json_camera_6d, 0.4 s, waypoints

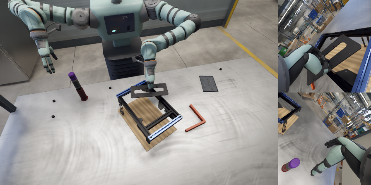R -404 -134 674, 4 63 77, 20 75 -63, 81, tips 13 -10 103, 18 89 104, 3 89 105. L 53 -23 758, 2 69 73, -15 -72 68, 0, tips 15 -30 91, 16 -44 92, 6 -37 56. Base. Camera 744, -4 -64 -77
{"right": {"position": [-0.404, -0.134, 0.674], "rotation": [0.979, -0.176, 0.099, 0.199, 0.754, -0.626], "gripper": 0.081, "thumb": [0.013, -0.010, 0.103], "index": [0.018, 0.089, 0.104], "middle": [0.003, 0.089, 0.105]}, "left": {"position": [0.053, -0.023, 0.758], "rotation": [-0.988, 0.124, -0.091, -0.153, -0.717, 0.680], "gripper": 0.000, "thumb": [0.015, -0.030, 0.091], "index": [0.016, -0.044, 0.092], "middle": [0.006, -0.037, 0.056]}, "base": [0.000, 0.000, 0.000]}

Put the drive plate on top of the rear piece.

{"right": {"position": [-0.404, -0.134, 0.674], "rotation": [0.979, -0.177, 0.099, 0.199, 0.754, -0.626], "gripper": 0.081, "thumb": [0.013, -0.010, 0.103], "index": [0.018, 0.089, 0.104], "middle": [0.003, 0.089, 0.105]}, "left": {"position": [0.018, -0.013, 0.755], "rotation": [-0.893, 0.351, -0.281, -0.447, -0.626, 0.639], "gripper": 0.000, "thumb": [0.015, -0.033, 0.090], "index": [0.016, -0.041, 0.090], "middle": [0.006, -0.037, 0.056]}, "base": [0.000, 0.000, 0.000]}
